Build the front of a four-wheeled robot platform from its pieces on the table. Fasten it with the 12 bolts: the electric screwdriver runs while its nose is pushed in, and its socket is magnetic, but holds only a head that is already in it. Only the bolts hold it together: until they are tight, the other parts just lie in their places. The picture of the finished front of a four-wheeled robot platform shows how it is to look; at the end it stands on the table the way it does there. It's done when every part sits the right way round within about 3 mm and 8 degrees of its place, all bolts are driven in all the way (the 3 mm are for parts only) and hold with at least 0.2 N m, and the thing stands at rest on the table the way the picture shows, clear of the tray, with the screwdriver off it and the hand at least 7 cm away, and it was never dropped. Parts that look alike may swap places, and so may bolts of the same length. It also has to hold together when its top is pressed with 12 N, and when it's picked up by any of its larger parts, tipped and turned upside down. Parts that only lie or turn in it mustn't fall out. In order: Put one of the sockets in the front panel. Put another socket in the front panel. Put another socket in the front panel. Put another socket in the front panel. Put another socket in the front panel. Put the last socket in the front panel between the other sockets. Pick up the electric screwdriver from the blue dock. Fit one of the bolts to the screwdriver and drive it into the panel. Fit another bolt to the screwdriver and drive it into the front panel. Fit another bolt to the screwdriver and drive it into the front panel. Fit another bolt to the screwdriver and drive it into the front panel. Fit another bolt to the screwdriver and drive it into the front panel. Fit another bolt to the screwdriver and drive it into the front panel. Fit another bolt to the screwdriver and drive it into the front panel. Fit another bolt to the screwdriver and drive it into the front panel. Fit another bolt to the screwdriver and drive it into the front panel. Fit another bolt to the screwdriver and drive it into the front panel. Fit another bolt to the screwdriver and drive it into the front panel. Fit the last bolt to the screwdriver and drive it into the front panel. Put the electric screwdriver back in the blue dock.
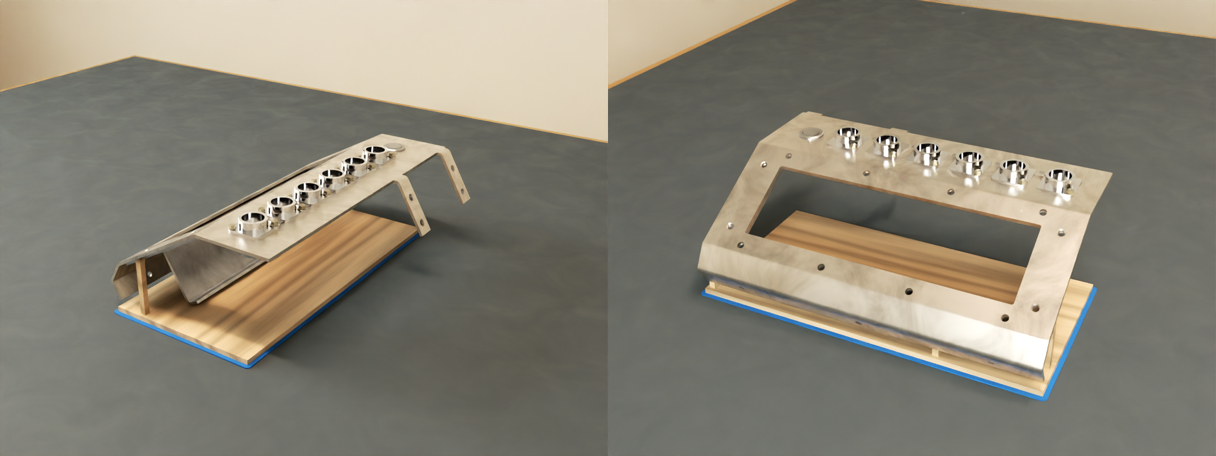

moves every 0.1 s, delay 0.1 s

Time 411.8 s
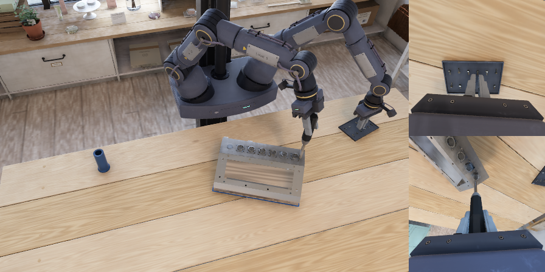C549 R590705435527593474569500572028e510646495 L671768497499600500410500456006e624653523

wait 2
R498499501
R498501501
R497501501
R497501501
R498501501
R498502501
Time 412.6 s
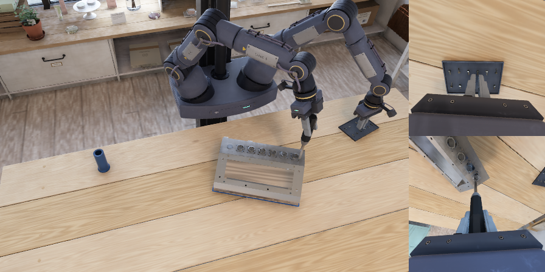C549 R589706435527593474569500572028e509646495 L671768497499600500410500456006e624653523

R498502501
R498501501
R499501502
R499501501
R499501501
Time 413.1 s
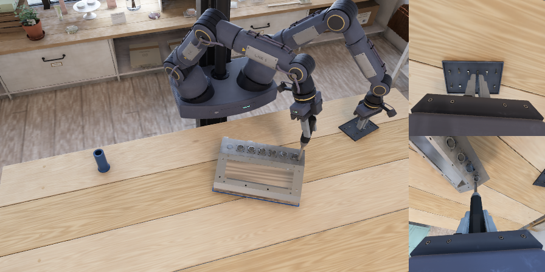C549 R589708435527593474569500572028e509646495 L671768497499600500410500456006e624653523

R498500501
R499498501
hold
hold
hold
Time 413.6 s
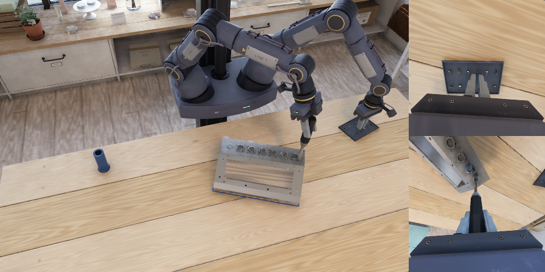C549 R589708435527593474569500572028e509646495 L671768497499600500410500456006e624653523

hold
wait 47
R498499501 L498502500500498500500
L498504500500496499500
L498504501500496499500
R498499500 L498503501499497500500
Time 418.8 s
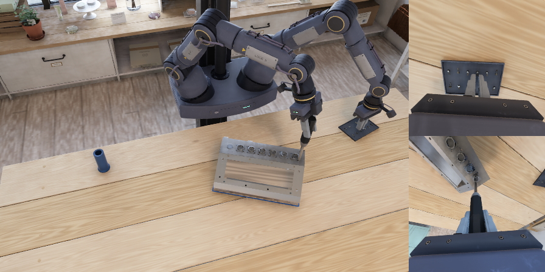C549 R589708435527593474569500572028e509646495 L671770497500600500412500453006e624654523

L499503500
L499503500
L499503500
R499500501 L499502501
R499502501 L499501500
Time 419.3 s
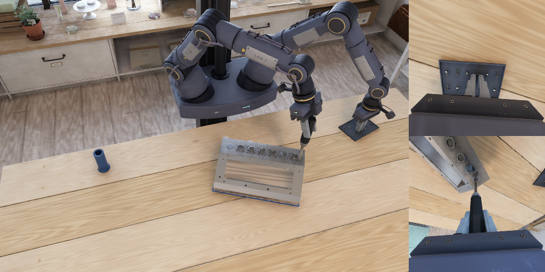C549 R589708435527593475569500572028e509646495 L671772497500600499413499451006e624655522

R499503501 L499501500
R499505501
R499506501 L499500500500500500494
hold
R499505500
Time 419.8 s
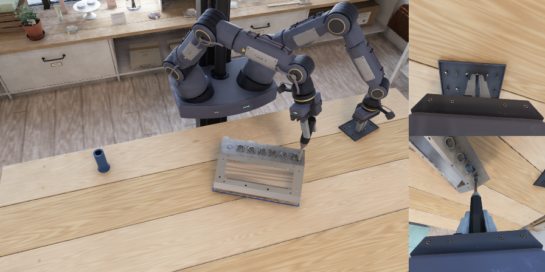C549 R589709435527593474569500572028e509646495 L671772497500600499413499451006e625655522

hold
R499505500
hold
R499505501
hold
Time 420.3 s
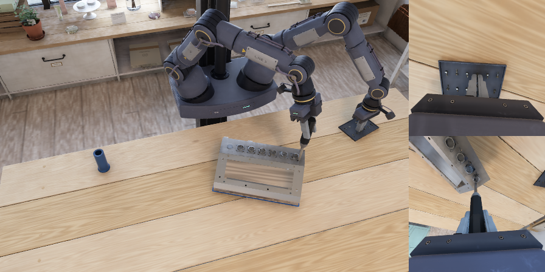C549 R589709435527593474569500573028e510646495 L671772497500600499413500451002e625655521

hold
hold
hold
R499505501
hold
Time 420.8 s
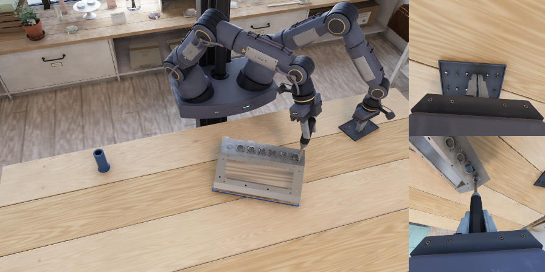C549 R589709435527593474569500573028e509646495 L671772497500600499413500451002e625655521

hold
R498505500
hold
hold
R499505501
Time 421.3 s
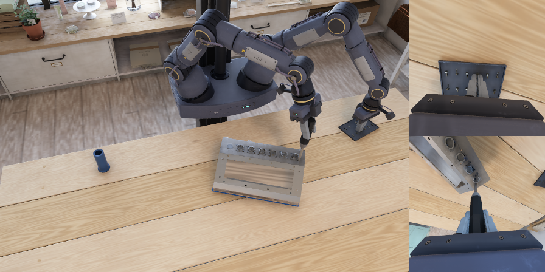C549 R589710435527593474569500573028e509646495 L671772497500600499413500451002e625655521

hold
hold
hold
hold
hold
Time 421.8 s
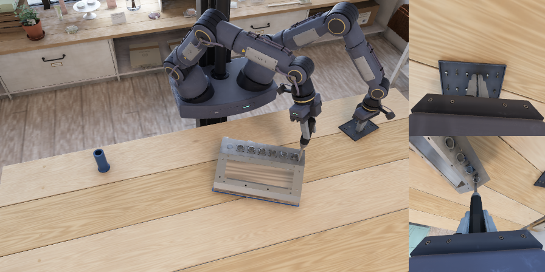C549 R589710435527593474569500572028e509646495 L671772497500600499413500451002e625655521

hold
hold
R498505501
hold
hold
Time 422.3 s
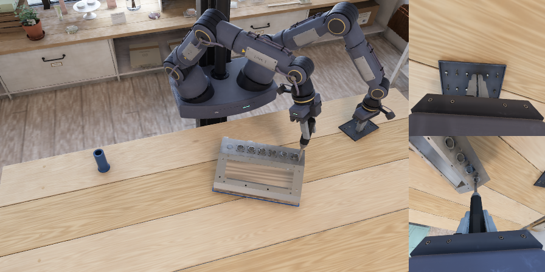C549 R589710435527593474569500573028e509646495 L671772497500600499413500451002e625655521

hold
hold
R499505500
hold
hold
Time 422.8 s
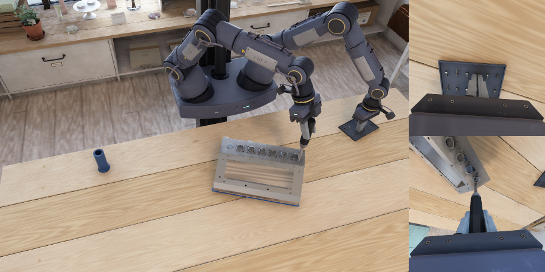C549 R589710435527593474569500573028e509646494 L671772497500600499413500451002e625655521

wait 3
R499504501
R499500501
R499496501 L499499500
R499492501 L499498500
R498488501 L499495500
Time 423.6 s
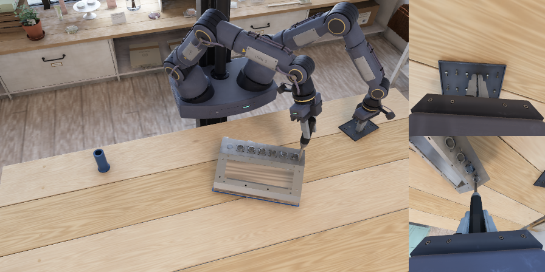C549 R589709435527593474569500573028e509646495 L671772497500600500413499451002e625655521

R498480501 L498491501
R498479502 L498488502
R498481502 L499488502
R497484502 L499488501
R497488502 L499490500
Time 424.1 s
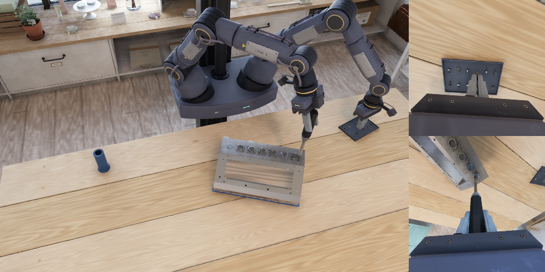C549 R589700435527593474569500572028e509645496 L670767497500600499413499451002e623653523

R498493501 L499493500
hold
hold
hold
hold
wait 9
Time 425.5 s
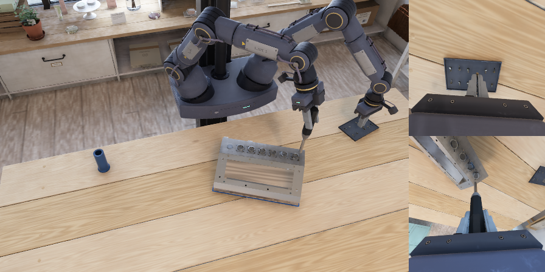C549 R589698436527593474569500572028e509645496 L670765497500600499413499451002e622651524

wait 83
R498498501 L499497501
R497496502 L498491500
R496494503500501500500 L497483499
R491493506500503500500 L487477496499503502500
R487493510500504500500 L474475493497508506500
R482493514500507500500 L461477490493513509500
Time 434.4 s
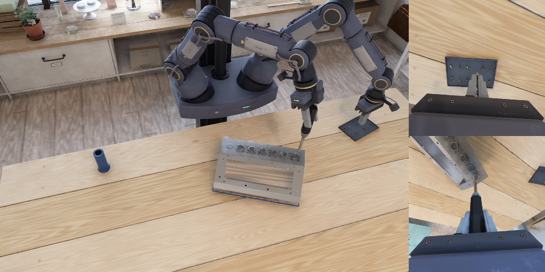C549 R587697437526593474570500571028e508643497 L668759496498600499412498453002e619648527

R478494516501510501500 L452481488490516512500
R474494518501513501500 L448484485488519513500
R472493519500515500500 L446486484485522514500
R471493520500515500500 L445488484482523515500
R472494520500514500500 L443488484479524515500
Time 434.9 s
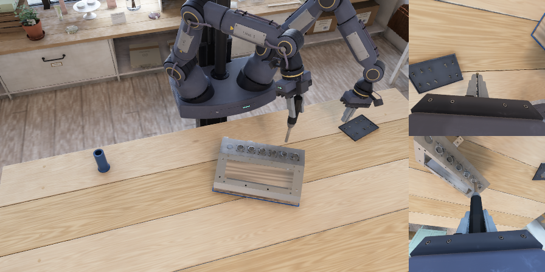C549 R576694445520593470583500555028e499636507 L643750489475596485405472485002e617641539

R475495518500513500500 L442488483476524515500
R478495516500511500500 L443488484475523514500
R481496513500509500500 L446488484473521512500
R483497511500507500500 L448488484471519511500
R485497510500505500500 L446488485469518511500
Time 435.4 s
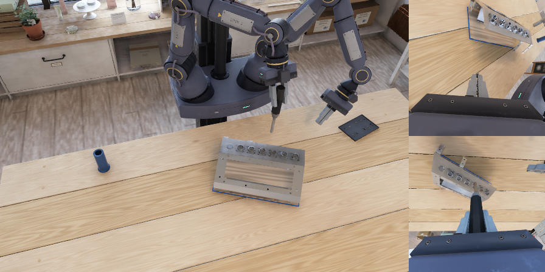C549 R564692454513593466593500536028e490631515 L614744481441574467421455541002e621642544

R487496509500504500500 L446489486470515510500
R490497507500503500500 L446489486471512509500
R493497505 L448490485472510507500
R496498503500501500500 L450491485474508506500
R498498502 L452491485477506506500
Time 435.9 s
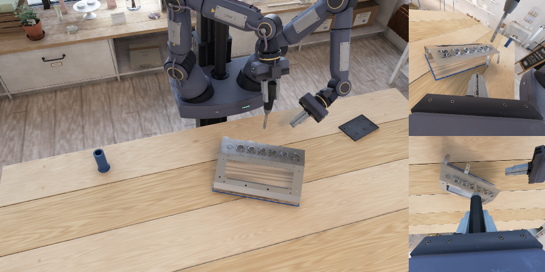C549 R558691458511593465596500529028e485630519 L585738473420539455444477580002e628648540

L458492486482504504500e514521482
L463494486486502503500
L468495487491501502500
L474496488496500501500
L481497490
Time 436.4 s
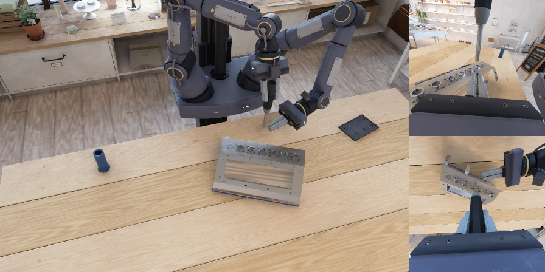C549 R558691459510593465596500528028e485629519 L563735465414518452451499587002e634658530

L487498493
L493499497
hold
hold
hold
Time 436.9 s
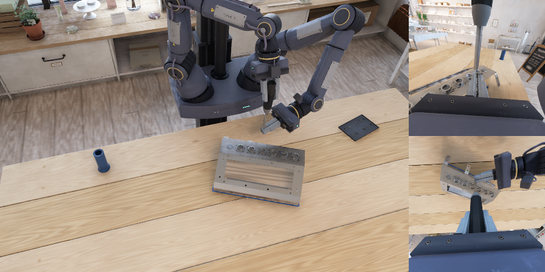C549 R558691459510593465596500528028e485629519 L557734462414518452451499587002e633659527

L499499500
hold
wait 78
R499500501
R498502502
R498503503
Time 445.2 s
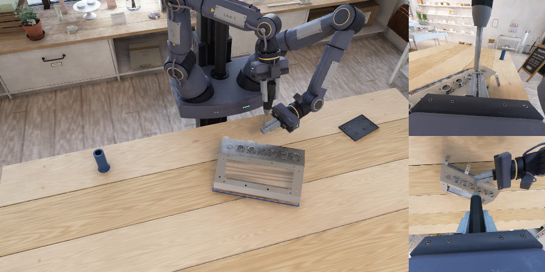C549 R558692459510593465596500528028e485629519 L557734462414518452451499587002e633659527

R498502503 L499499501
R499502503
R499501502
R499501501
R499501501
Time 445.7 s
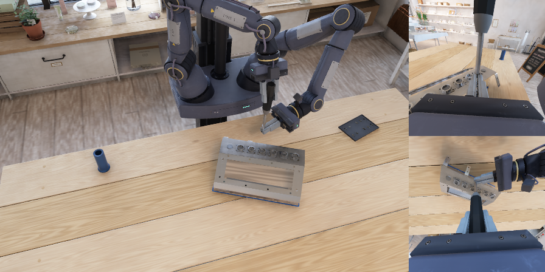C549 R558693459510593465596500528028e484629519 L557734462414518452451499587002e633659527

hold
R499500502
R498500503
hold
hold
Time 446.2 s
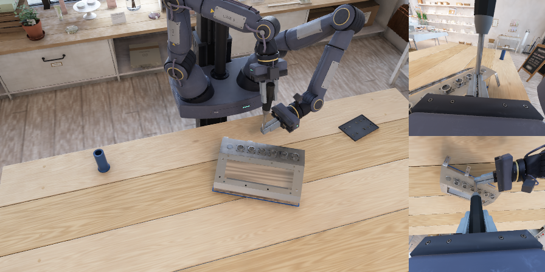C549 R557694460510593464596500528028e484629519 L557734462414518452451499587002e633659527

L500500501499500500500
R499499501
R499500501
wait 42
L499499500500500500515
L499499500500500500507
hold
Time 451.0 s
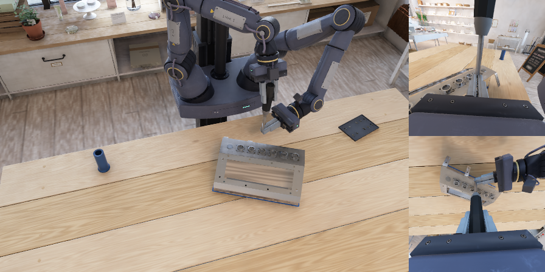C549 R557694460510593465596500528028e484629519 L557734462414517452451500587002e633659526

L499499501
R499499501
hold
hold
hold
hold
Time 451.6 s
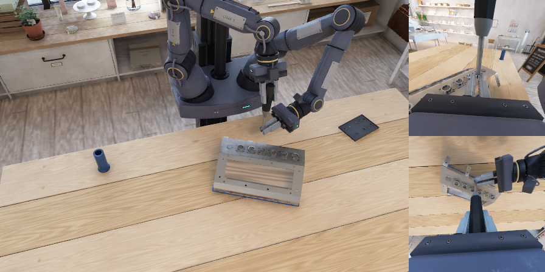C549 R557695460510593465596500528028e484629519 L557734462414517452451500587007e633659526

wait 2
L505500504
R499498501 L512500509
R500497501 L523501514504499499500
R502496500500499500500 L534504517509499498500
R506497497500498500500 L542506518514498497500
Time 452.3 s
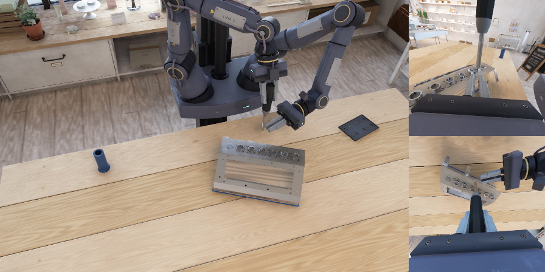C549 R558694460510593465596500529028e484629519 L565735466415520452450497587007e634657530

R509498494500496500500 L548509518519496496500
R512500492500494500500 L551510519522494495500
R515501490500492500500 L554511519525492493500
R519501488500489500500 L554512519527490492500
R521501487500487500500 L554512519529488492500
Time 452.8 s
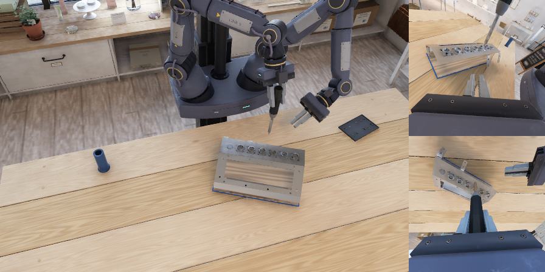C549 R565694455514593467592500539028e489631516 L592740475423546456440471574007e629648542

R522503487500485500500 L555513519530486491500
R521504488500485500500 L556512518529484489500
R520504488499485499500 L556511518528481488500
R520504489499486499500 L555510518527479487500
R519505490499488499500 L555511517526478486500
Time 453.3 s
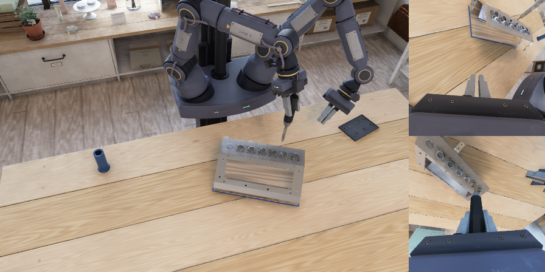C549 R577697447523593471578500563028e497635507 L623747485447579469416456531007e622642544

R516506492500490499500 L555511516523477485500
R512507493500493500500 L555511516520477485500
R509507494499495500500 L556510518518478485500
R506508497499497499500 L555512518515480485500
R502509499 L554515518513481485500
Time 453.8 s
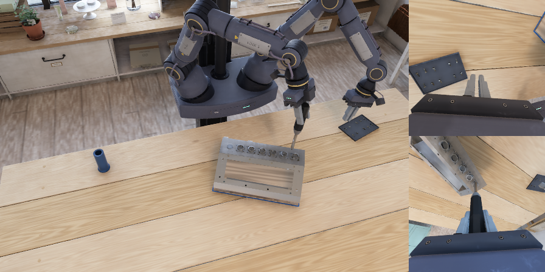C549 R584701443527593474568501573028e503640501 L653753494480597488405478479007e620643538

R500508501 L546517514510484488500
R499506501 L540518512507487490500
L528520509504492493500
L518521506502496495500
L509518503501498497500
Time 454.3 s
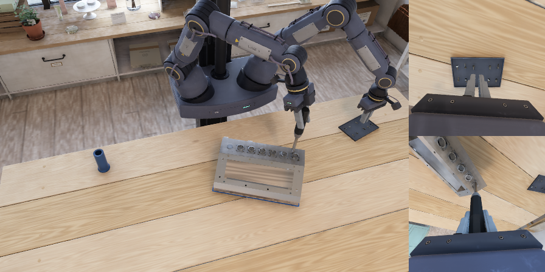C549 R585705443527593474568500574028e503640500 L674763500499600499410498456007e623650527

L503514501
L499508500
R499499501
hold
L499499501
hold
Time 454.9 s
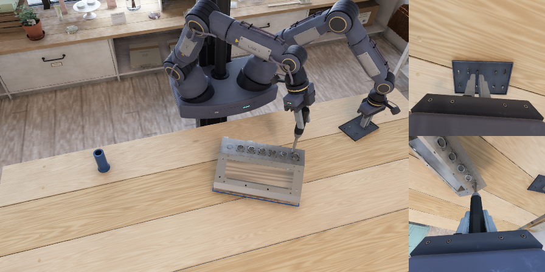C549 R585705443527593474568500574028e503640500 L676768500500600500411500455007e625654524

hold
hold
hold
hold
hold
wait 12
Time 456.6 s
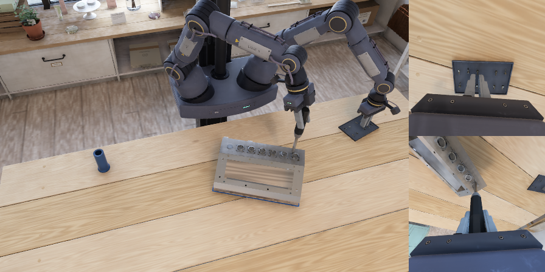C549 R585705443527593474568500574028e503640500 L676768500500600500411500455007e625654524

hold
hold
hold
hold
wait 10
R498500501
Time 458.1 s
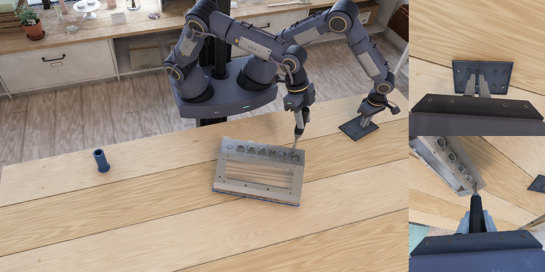C549 R585705443527593474568500574028e503640500 L676768500500600500411500455007e625654524

R498501502
R498501501
R498501501
R498502501
R498501501
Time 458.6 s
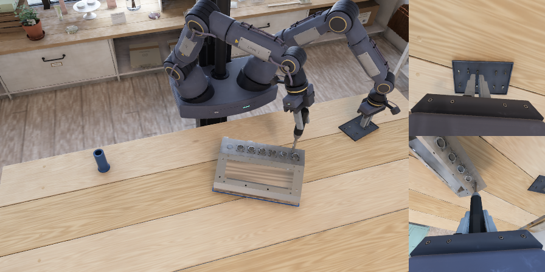C549 R585707443527593474568500574028e503640500 L676768500500600500411500455007e625654524

R498501501
R498501501
R499501501
R499500501
hold
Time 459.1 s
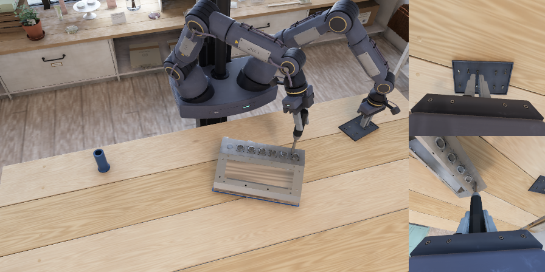C549 R585708443527593474568500574028e503640499 L676768500500600500411500455007e625654524

hold
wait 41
R499501501 L499501500500497500500
R498503501 L498504500500495500500
R498505501 L498505500500494500500
R498505501 L498504500500495500500
